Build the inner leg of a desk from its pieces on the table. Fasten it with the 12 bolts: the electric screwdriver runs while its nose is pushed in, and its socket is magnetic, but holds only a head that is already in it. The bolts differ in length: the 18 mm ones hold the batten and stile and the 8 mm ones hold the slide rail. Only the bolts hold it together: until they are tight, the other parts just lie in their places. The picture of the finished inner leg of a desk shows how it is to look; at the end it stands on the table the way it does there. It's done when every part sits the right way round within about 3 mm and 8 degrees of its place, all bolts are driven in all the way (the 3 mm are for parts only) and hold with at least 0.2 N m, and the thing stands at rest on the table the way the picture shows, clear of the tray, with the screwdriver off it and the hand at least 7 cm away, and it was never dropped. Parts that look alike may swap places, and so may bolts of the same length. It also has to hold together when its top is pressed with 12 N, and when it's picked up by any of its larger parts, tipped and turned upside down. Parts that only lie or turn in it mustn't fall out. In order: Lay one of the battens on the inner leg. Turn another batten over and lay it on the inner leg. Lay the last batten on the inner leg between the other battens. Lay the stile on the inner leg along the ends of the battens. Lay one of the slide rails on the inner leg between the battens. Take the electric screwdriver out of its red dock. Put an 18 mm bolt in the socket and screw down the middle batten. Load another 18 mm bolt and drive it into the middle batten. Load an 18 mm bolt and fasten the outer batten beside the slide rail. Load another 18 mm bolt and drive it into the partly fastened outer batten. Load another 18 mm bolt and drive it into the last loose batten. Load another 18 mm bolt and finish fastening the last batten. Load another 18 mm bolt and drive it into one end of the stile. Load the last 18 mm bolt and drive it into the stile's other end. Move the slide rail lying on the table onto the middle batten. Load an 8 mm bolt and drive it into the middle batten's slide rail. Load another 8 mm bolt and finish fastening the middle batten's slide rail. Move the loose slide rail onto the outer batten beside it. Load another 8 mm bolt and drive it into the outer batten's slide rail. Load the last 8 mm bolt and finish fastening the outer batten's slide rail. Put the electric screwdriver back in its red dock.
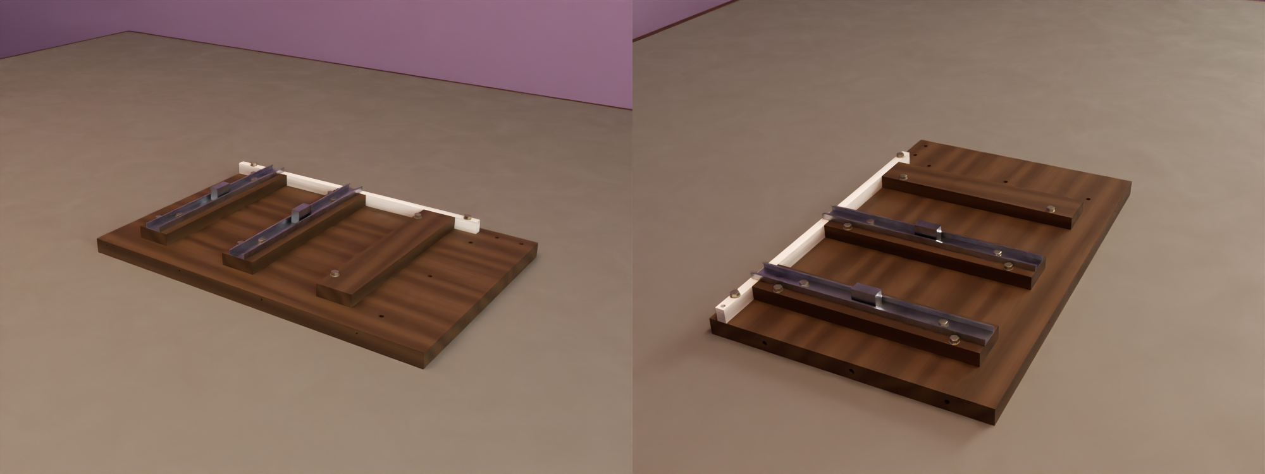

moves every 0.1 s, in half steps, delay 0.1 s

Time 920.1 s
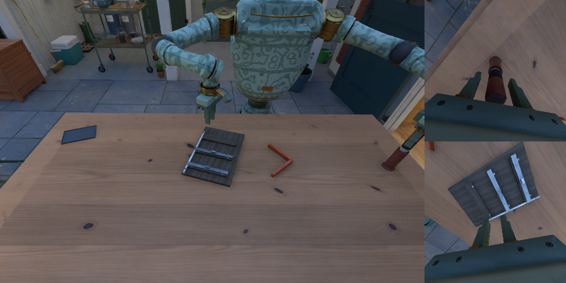C544 R499632416500600501448501415024e451580470 L692634393500600499417499444059e697579466

L500408504
L501426503
L500448500
L498472499
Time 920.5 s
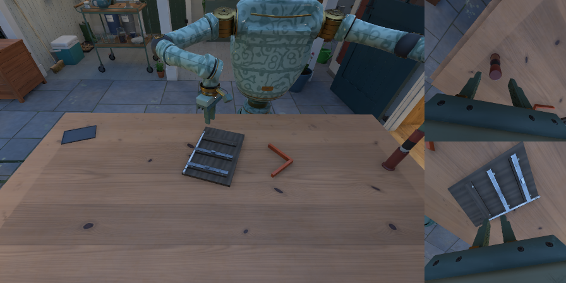C544 R499632416500600501448501415024e451580470 L693617394500600499417499444059e697573465

hold
hold
hold
hold
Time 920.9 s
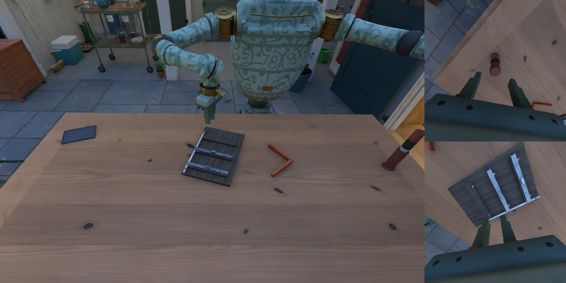C544 R499632416500600501448501415024e451580470 L692614393500600499417499444059e697572465

hold
hold
hold
hold
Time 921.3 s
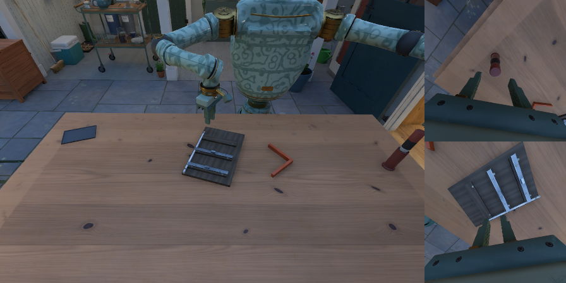C544 R499632416500600501448501415024e451580470 L692615393500600499417500444059e697572465

hold
hold
hold
hold
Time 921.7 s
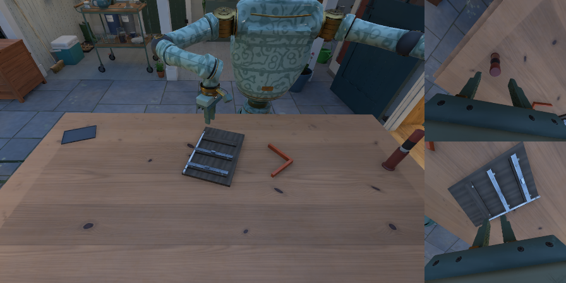C544 R499632416500600501448501415024e451580470 L692615393500600499417500444059e697572465

done
